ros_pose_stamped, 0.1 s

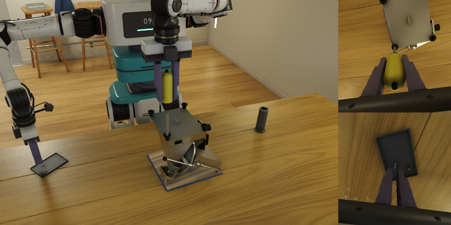R 323 -482 42, 0 0 -100, 97 24 0, 9. L 523 -45 348, 1 0 -100, -1 100 0, 34. Base. Camera 1229 -258 753, -81 25 -53, 30 96 0
right_pose: {position: {x: 0.3233, y: -0.4818, z: 0.0420}, orientation: {x: -0.617, y: -0.787, z: -0.002, w: 0.000}}
right_gripper: {position: 0.0095}
left_pose: {position: {x: 0.5235, y: -0.0452, z: 0.3485}, orientation: {x: -0.005, y: 1.000, z: 0.001, w: 0.004}}
left_gripper: {position: 0.0338}
base: {forward: 0.0000, left: 0.0000, turn_left: 0.000}

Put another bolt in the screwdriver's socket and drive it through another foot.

right_pose: {position: {x: 0.3234, y: -0.4818, z: 0.0419}, orientation: {x: -0.616, y: -0.787, z: -0.002, w: 0.000}}
right_gripper: {position: 0.0097}
left_pose: {position: {x: 0.5235, y: -0.0453, z: 0.3475}, orientation: {x: -0.005, y: 1.000, z: 0.002, w: 0.004}}
left_gripper: {position: 0.0238}
base: {forward: -0.0001, left: 0.0001, turn_left: 0.000}
